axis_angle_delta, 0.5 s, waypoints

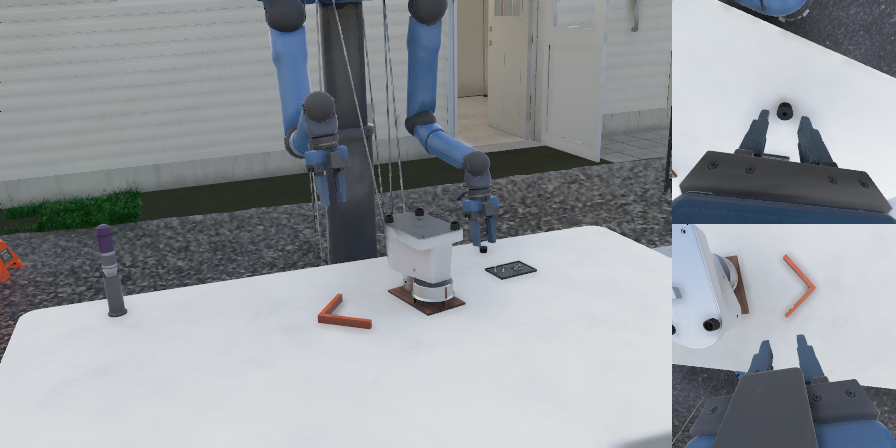R 528 -220 1027, 16 5 -99, 30 -96 0, 36. L 366 262 798, 17 3 -99, -16 99 1, 42. Base. Camera 2085 -599 1480, -92 23 -31, 26 96 -6

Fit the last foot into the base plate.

right rotation: -0.82 0.01 -0.57 0.1
left position: 0.1 0.0 -1.6; rotation: 0.15 -0.95 -0.28 0.1
base: 0.0 0.0 0.0
